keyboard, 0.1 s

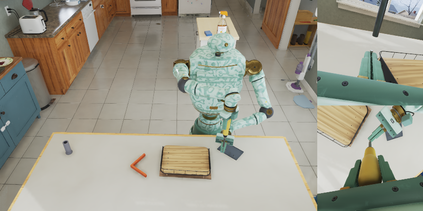R 350 977 1081, 0 100 0, 75 0 66, 34. L 350 1189 1090, -33 5 -94, -94 0 33, 2. Base. Camera 1305, -2 60 80, 100 4 0

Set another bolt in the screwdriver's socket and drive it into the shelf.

R> x34
